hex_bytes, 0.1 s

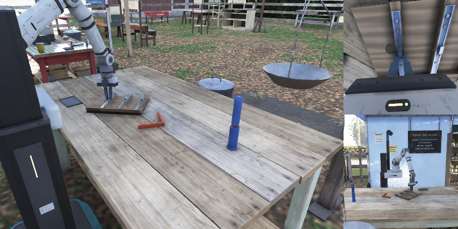R -373 528 1320, -1 100 -8, 99 0 -12, 13. Base. Camera 578, 0 44 90, 100 0 0

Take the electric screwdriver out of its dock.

800800800800800800E28800800800
